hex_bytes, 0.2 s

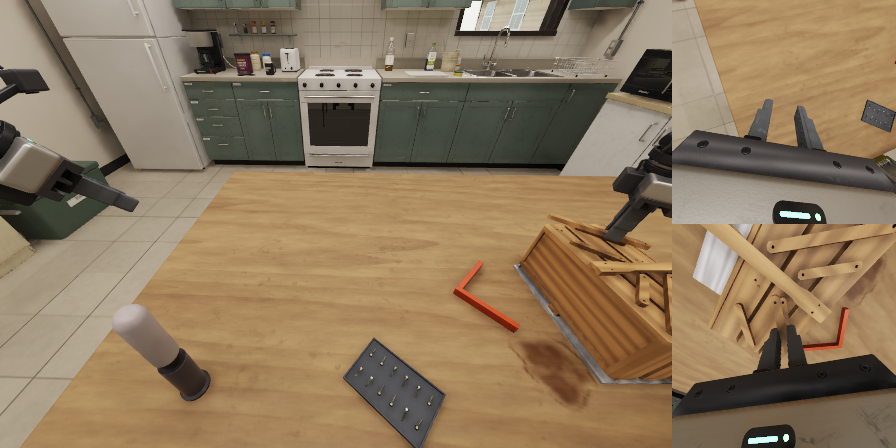R 520 293 344, 0 100 -1, -64 -1 -77, 10. L -327 199 310, 30 82 49, 85 0 -52, 32. Base. Camera 489, 0 62 78, 100 0 0

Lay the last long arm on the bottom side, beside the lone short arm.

8CF7168708088048A7FFF8048037F9800800800B69800800800
